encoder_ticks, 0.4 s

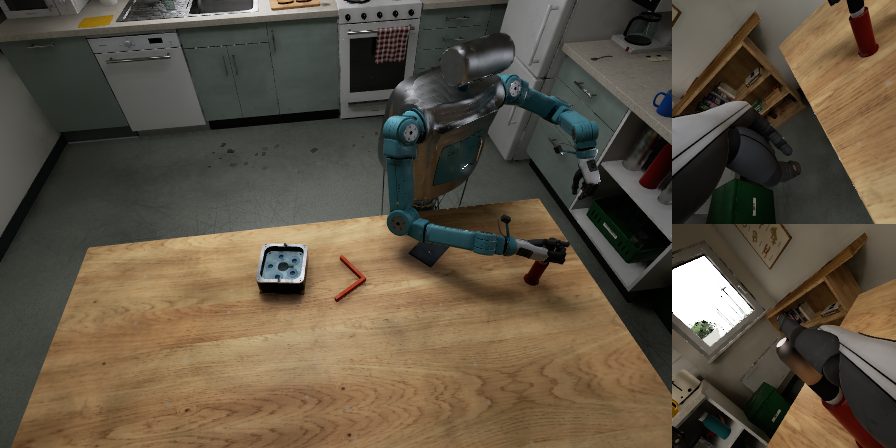R joints 34 17 -29 91 77 -30 37, 581 1 930, 2 99 -12, 100 -2 0, 0, tips 64 96 80, 23 75 101, 5 78 106. L joints 34 60 -22 126 51 -76 29, 480 288 899, 1 0 -100, -97 25 -1, 4, tips 15 -33 124, 15 -61 126, 7 -44 74. Torso joints 252. Base. Camera 886 -979 1902, -57 34 -75, 53 84 -3
2440,2241,1718,3083,2925,1704,2471,0,64,96,80,23,75,101,5,78,106,2429,2729,1795,3478,2632,1183,2374,4,15,-33,124,15,-61,126,7,-44,74,252,0,0,2048

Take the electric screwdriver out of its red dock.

2433,2245,1718,3097,2918,1704,2480,0,60,98,79,23,65,95,5,67,100,2429,2729,1796,3479,2632,1183,2375,4,15,-32,124,15,-61,126,7,-44,74,252,0,0,2048
